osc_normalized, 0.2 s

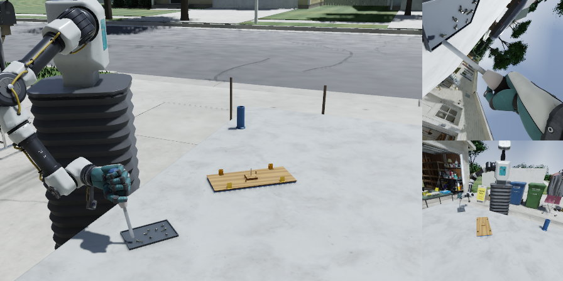R 167 -625 173, 16 -98 9, 99 17 5, 0, tips 36 63 103, 20 36 70, 5 34 70, -9 31 64, -22 30 63. Base. Camera 341 -1617 692, 7 93 -35, 100 -8 -1

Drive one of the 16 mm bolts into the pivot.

[0.039, -0.003, 0.006, -0.017, 0.009, 0.216, 1.00, 0.000, 0.000, 0.000, 0.000, 0.000, 0.000, 0.000, 0.000, 0.000, 0.000, 0.000, 0.000, 0.007, 0.006, 0.000, 0.000, 0.000, 0.000]
